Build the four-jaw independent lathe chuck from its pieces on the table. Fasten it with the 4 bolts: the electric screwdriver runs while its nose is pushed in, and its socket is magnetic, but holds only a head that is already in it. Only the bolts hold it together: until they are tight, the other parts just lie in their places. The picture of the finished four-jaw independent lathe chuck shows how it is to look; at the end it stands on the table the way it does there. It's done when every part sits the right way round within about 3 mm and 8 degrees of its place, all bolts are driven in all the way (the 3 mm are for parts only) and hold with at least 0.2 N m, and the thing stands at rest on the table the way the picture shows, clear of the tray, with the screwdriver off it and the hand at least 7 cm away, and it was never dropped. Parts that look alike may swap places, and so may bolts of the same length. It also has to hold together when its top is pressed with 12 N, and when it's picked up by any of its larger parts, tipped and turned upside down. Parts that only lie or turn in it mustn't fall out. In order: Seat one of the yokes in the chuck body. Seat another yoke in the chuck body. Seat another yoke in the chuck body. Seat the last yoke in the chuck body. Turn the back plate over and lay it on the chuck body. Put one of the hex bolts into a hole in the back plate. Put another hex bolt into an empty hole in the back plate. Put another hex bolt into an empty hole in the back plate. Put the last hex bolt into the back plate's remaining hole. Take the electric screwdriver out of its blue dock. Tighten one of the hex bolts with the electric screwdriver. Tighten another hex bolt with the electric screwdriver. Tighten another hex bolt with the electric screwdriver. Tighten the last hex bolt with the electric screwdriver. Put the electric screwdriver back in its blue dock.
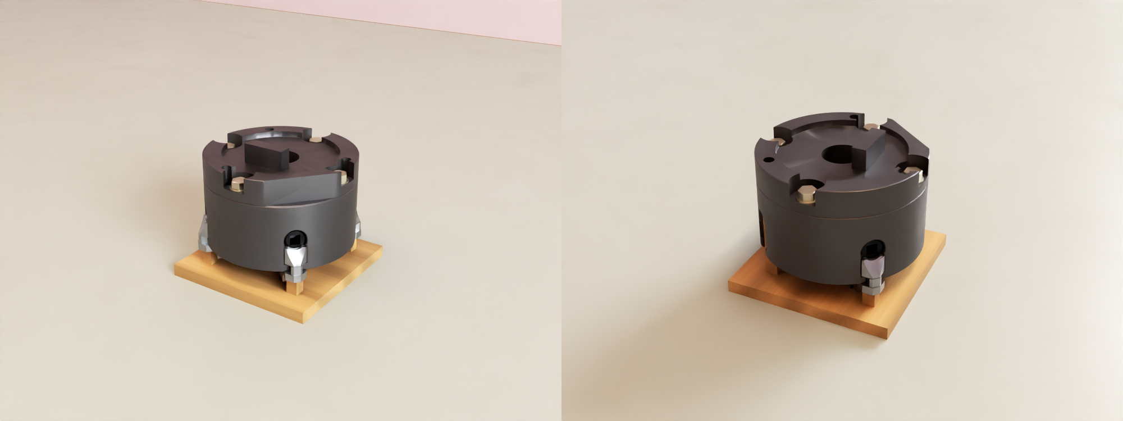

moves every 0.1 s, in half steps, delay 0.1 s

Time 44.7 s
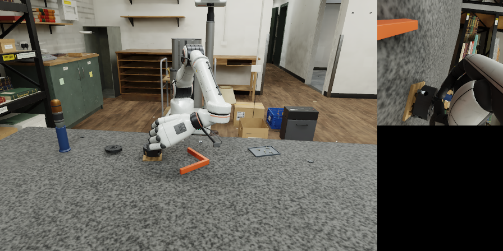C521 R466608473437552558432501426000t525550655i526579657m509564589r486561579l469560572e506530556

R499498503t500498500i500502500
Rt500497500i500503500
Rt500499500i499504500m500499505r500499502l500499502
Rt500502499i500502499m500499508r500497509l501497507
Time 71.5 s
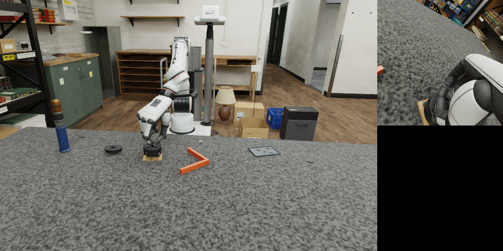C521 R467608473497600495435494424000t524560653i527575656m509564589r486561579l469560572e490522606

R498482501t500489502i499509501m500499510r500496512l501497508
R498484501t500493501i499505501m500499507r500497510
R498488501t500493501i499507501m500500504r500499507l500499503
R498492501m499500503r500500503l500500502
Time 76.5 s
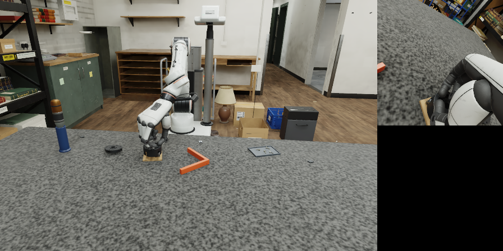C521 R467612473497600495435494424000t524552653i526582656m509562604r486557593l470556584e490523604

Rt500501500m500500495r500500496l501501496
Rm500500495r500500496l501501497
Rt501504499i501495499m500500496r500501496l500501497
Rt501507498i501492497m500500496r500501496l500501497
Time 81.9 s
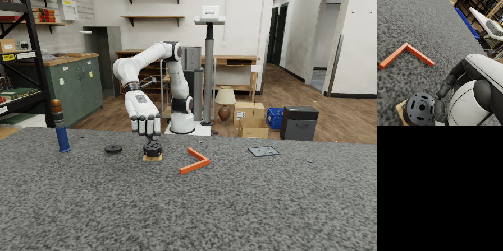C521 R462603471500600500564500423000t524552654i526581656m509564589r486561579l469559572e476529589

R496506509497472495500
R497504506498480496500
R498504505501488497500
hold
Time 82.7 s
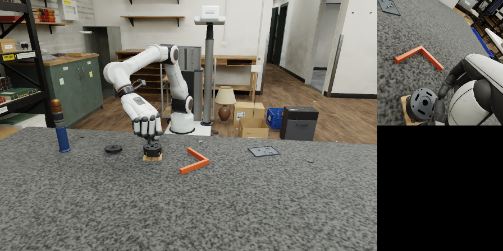C521 R461604472503600499576497435000t524552654i526581657m509564589r486561579l469559572e473531585

hold
hold
Ri501494497
R501500502
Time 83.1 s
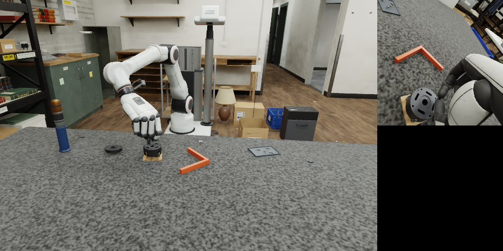C521 R461604472503600499576497435000t524552654i526581657m509564589r486561579l469559572e473531585

R499504503
R496508502
R496510502
R498510501
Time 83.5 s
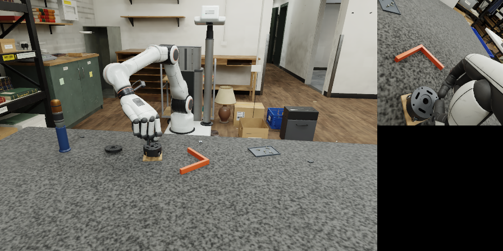C521 R461606472503600499576497435000t524552654i526581657m509564589r486561579l469559572e473532585

R499506503
R499504503
hold
hold
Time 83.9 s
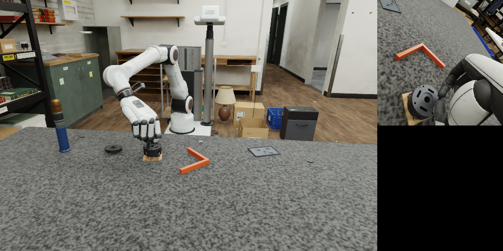C521 R460607472503600499576497435000t524552654i526581657m509564589r486561579l469559572e472532585

hold
R501498502500498500500
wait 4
R500498500
R500500500
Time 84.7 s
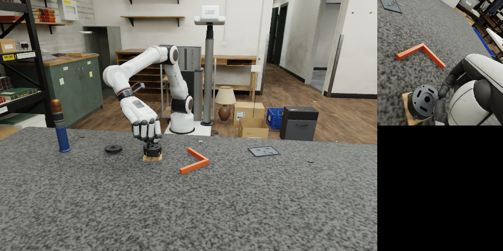C521 R461607472503600499576497436000t524552654i526581657m509564589r486561579l469559572e472532584

hold
R501502502
R501502502
R501498502
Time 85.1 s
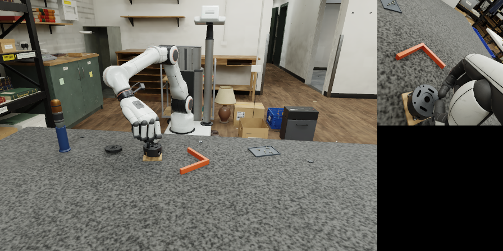C521 R461608472503600499576497436000t524552654i526581657m509564589r486561579l469559572e472532584

hold
hold
hold
hold
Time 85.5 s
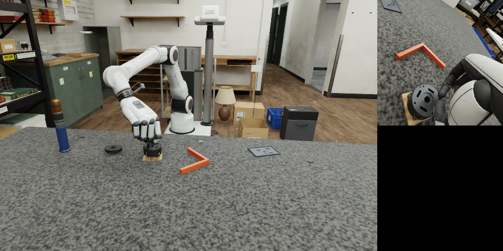C521 R461608472503600499576497436000t524552654i526581657m509564589r486561579l469559572e472532584

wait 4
R501500502t501504499i501496499
Rt500501500i500499500
Rt500499500i500501500
hold
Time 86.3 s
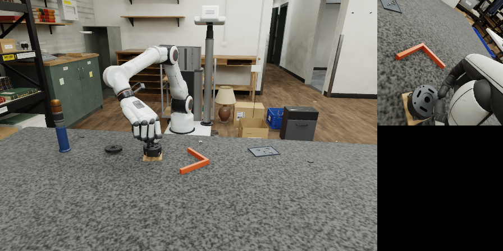C521 R461608472503600499576497436000t525552654i526581657m509564589r486561579l469559572e472532584

Rt500499500
Ri500502500m500499505r500499502l500499502
Rt500496500i499505500m500499508r500497509l501497508
Rt500494500i499506500m500499508r500499507l500499506
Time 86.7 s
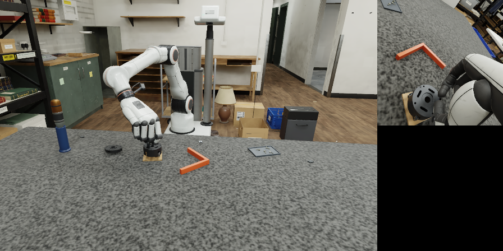C521 R461608472503600499576497436002t524550654i526584657m509562594r486559583l469558575e472532584

Ri499505500m500500509r500499504l501499503
Rm500500508r500500503l501498504
Rm500499505
Rm500500503r500501504l501499505
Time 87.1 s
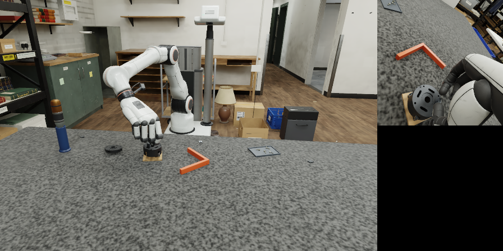C521 R461608472503600499576497436009t524545654i525589657m509562603r486558589l470555581e472532584

R499498503496500502500m500500502r500500503
R499498503492502506500r500500503
R500498504485502510500r500499502
R503498505479502516500l500500501
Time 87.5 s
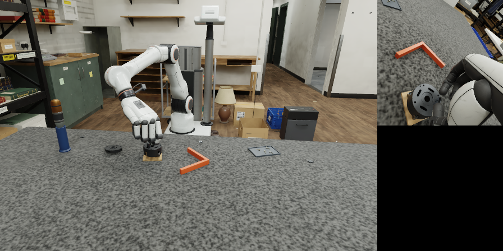C521 R460608471499600493576497435009t524545654i525589657m509562605r486558593l470555584e474530588

R503500505475502520500r500499501
R503500505473502521500r500499501
R503502505472502520500
R503502505472500520500
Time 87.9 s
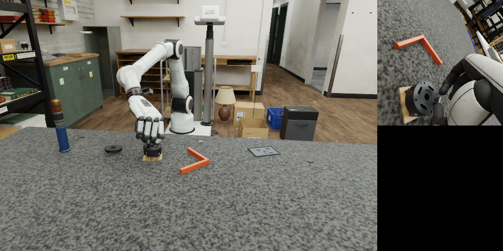C521 R460608471484595474575495435009t524545654i525589657m509562605r486557594l470555585e480524600

R503504505473500521500
R503504505473502521500
R503504505475502520500
R502504504479502516500
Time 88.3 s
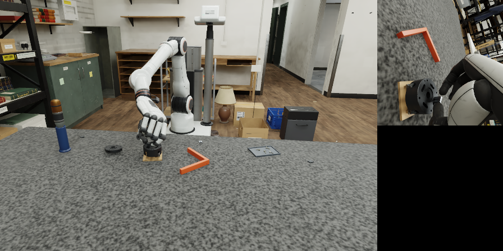C521 R460609471470585457576493435009t524545654i525589657m509562605r486557594l470555585e485522610

R499502503487502509500
R499500503494500506500
hold
hold
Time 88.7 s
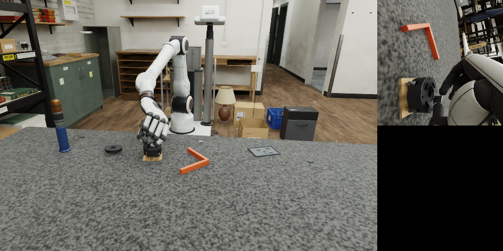C521 R460609471466581452576493435009t524545654i525589657m509562605r486557594l470555585e486521612

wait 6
R498500501
R497498499
hold
R499498498
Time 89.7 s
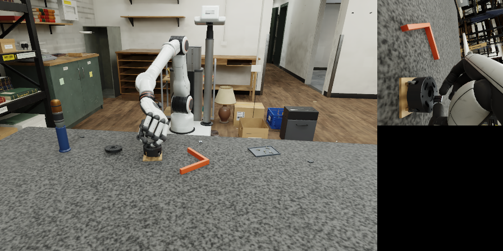C521 R459609471466581452576493435009t524545654i525589657m509562605r486557594l470555585e486521612

hold
R499498498
R498498501i500498500
Rt500505501i501495500
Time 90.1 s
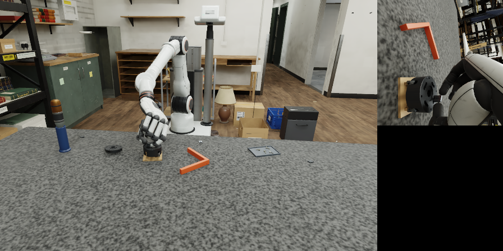C521 R459609470466581452576493435009t524545654i525589657m509562605r486557594l470555585e486521611

Ri501495500
Rt500504500i501494500
Rt500503500i500495500
Ri500495500
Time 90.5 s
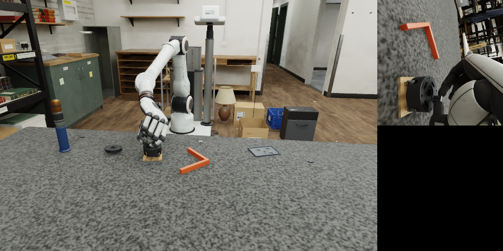C521 R459609470466581452576493435001t524550655i526583657m509562605r486557594l470555585e486521611

Rt500502498i500497498r500500499l500500499
Rt501507495i502491494m500500496r500500496l501501497
Rt502513492i503487491m500499495l501501496
Ri503487493r500500496l501501496
